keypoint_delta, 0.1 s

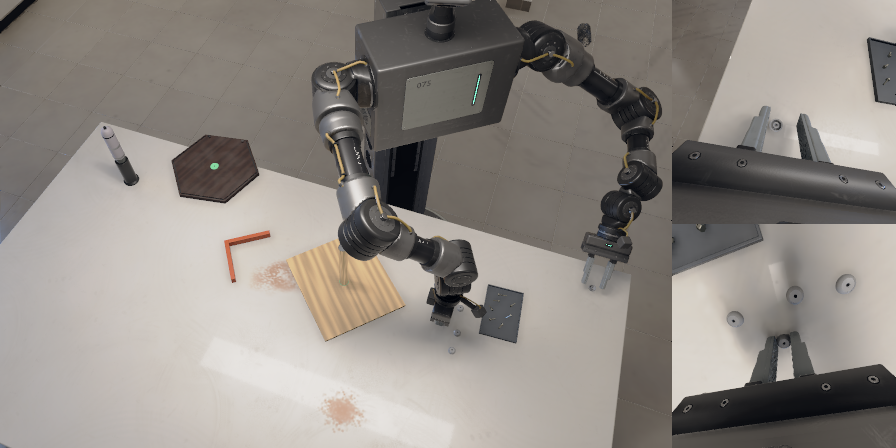R 237 1389 640, 0 100 0, -36 0 -93, 18. L 645 1363 725, -25 71 -66, -94 0 35, 36. Base. Camera 1402, -2 83 56, 100 3 0

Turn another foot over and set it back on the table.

R500500500504500511496500489 L500500500 B500500500
